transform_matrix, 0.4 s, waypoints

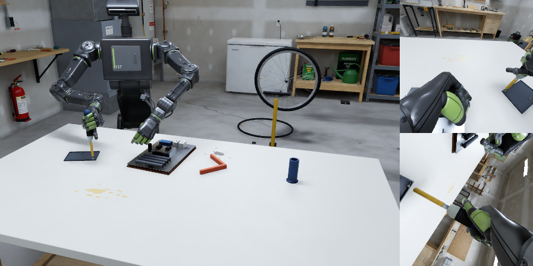R 666 -136 926, 73 -64 -26, 65 76 -4, 0, tips 65 96 78, 21 30 70, 5 29 61, -11 28 55, -27 37 70. L 638 96 857, -17 -62 -77, -98 15 10, 0, tips 21 -44 80, 17 -47 124, 6 -44 74, -10 -40 66, -22 -38 60. Base. Camera 2139 340 1476, -93 4 -36, 4 100 0
right matrix: -0.223 0.651 0.725 0.666 0.135 0.758 -0.639 -0.136 -0.965 -0.045 -0.257 0.926; gripper: 0.000; thumb: 0.065 0.096 0.078; index: 0.021 0.030 0.070; middle: 0.005 0.029 0.061; ring: -0.011 0.028 0.055; little: -0.027 0.037 0.070
left matrix: -0.054 -0.984 -0.171 0.638 -0.774 0.149 -0.615 0.096 0.631 0.100 -0.770 0.857; gripper: 0.000; thumb: 0.021 -0.044 0.080; index: 0.017 -0.047 0.124; middle: 0.006 -0.044 0.074; ring: -0.010 -0.040 0.066; little: -0.022 -0.038 0.060
base: 0.000 0.000 0.000

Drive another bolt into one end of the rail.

right matrix: -0.232 0.648 0.725 0.666 0.137 0.760 -0.635 -0.137 -0.963 -0.048 -0.265 0.930; thumb: 0.064 0.096 0.080; index: 0.021 0.030 0.067; middle: 0.005 0.031 0.059; ring: -0.011 0.029 0.053; little: -0.027 0.038 0.067
left matrix: -0.053 -0.984 -0.172 0.638 -0.775 0.149 -0.615 0.096 0.630 0.100 -0.770 0.857; thumb: 0.022 -0.044 0.080; middle: 0.006 -0.043 0.075; ring: -0.010 -0.040 0.065
